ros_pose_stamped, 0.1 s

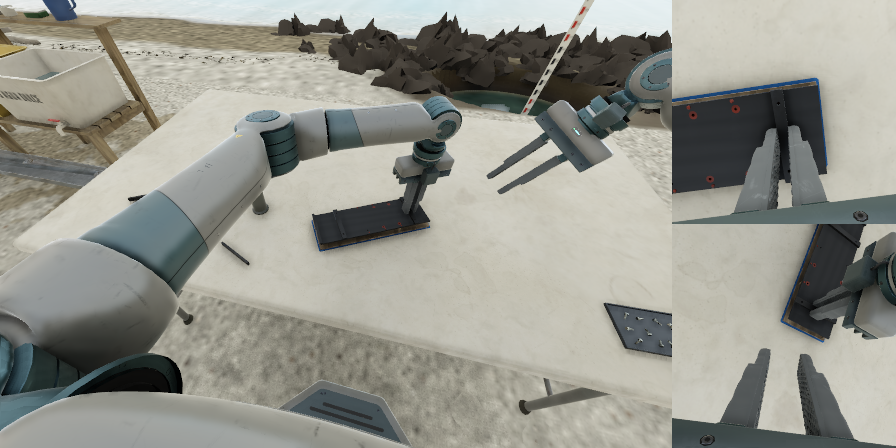R 649 -231 937, -1 50 -86, 70 62 35, 30. L 660 -61 798, 0 1 -100, 48 -88 0, 11. Base. Head 14 50. Camera 130 17 1321, 62 16 -77, 24 -97 0
right_pose: {position: {x: 0.6492, y: -0.2309, z: 0.9370}, orientation: {x: -0.362, y: -0.895, z: -0.238, w: 0.104}}
right_gripper: {position: 0.0301}
left_pose: {position: {x: 0.6601, y: -0.0612, z: 0.7978}, orientation: {x: -0.969, y: -0.248, z: -0.003, w: 0.002}}
left_gripper: {position: 0.0107}
base: {forward: 0.0000, left: 0.0000, turn_left: 0.000}
head: {pan: 0.245, tilt: 0.873}

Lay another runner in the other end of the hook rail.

right_pose: {position: {x: 0.6495, y: -0.2309, z: 0.9368}, orientation: {x: -0.362, y: -0.895, z: -0.239, w: 0.104}}
left_pose: {position: {x: 0.6598, y: -0.0606, z: 0.7966}, orientation: {x: -0.969, y: -0.248, z: -0.002, w: 0.003}}
left_gripper: {position: 0.0237}
head: {pan: 0.242, tilt: 0.874}
